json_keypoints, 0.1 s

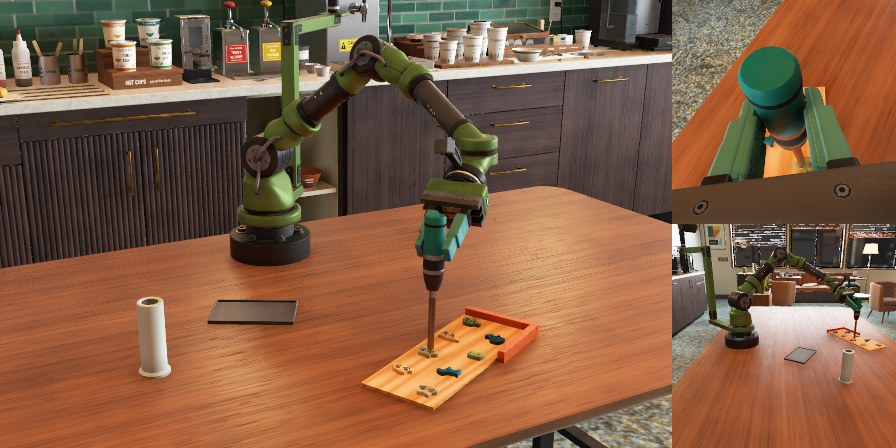R 429 -389 183, -14 -85 -51, -99 17 0, 33. Camera 664 -1599 605, -29 91 -30, 95 31 0
{"arm": {"points": [446.0, -287.2, 244.9, 454.6, -393.3, 183.5, 402.8, -384.4, 183.4]}}

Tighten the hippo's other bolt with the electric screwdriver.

{"arm": {"points": [446.2, -286.6, 243.0, 439.1, -389.4, 180.7, 419.4, -386.1, 180.6]}}
